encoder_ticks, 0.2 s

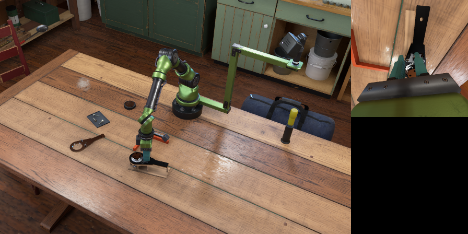R joints 6 37 14 89 -28 65 55, 473 35 77, 0 0 -100, 88 48 1, 28. Camera 1486 705 1348, -67 -35 -65, -49 87 3
2115,2464,2211,3064,1729,2783,2679,28

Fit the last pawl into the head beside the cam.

2115,2462,2211,3063,1729,2788,2676,38
